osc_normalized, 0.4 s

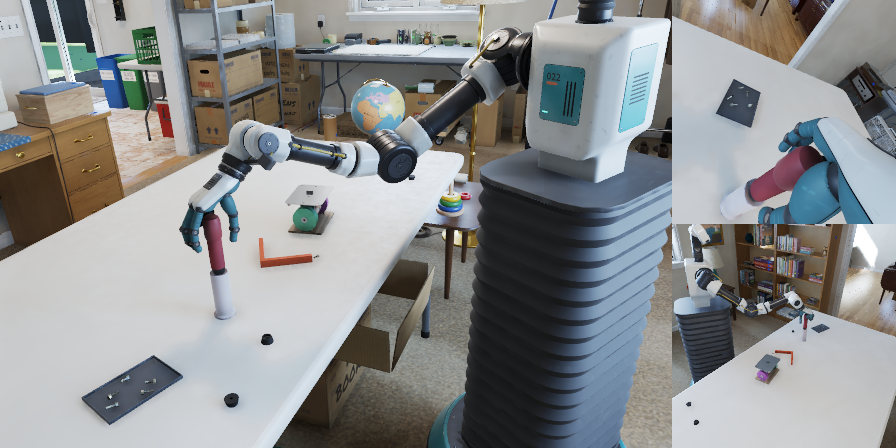R 674 -363 181, 7 5 -100, 100 1 7, 64, tips 15 7 125, 23 87 125, 6 86 125, -10 40 66, -22 40 59. Base. Camera 1040 605 682, -51 -74 -43, -81 58 -4

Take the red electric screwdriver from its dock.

[-0.007, 0.001, -0.016, 0.000, 0.000, 0.000, -0.34, 0.000, 0.000, 0.000, 0.000, 0.000, 0.000, 0.000, 0.000, 0.000, 0.000, 0.000, 0.000, 0.000, 0.000, 0.000, 0.000, 0.000, 0.000]
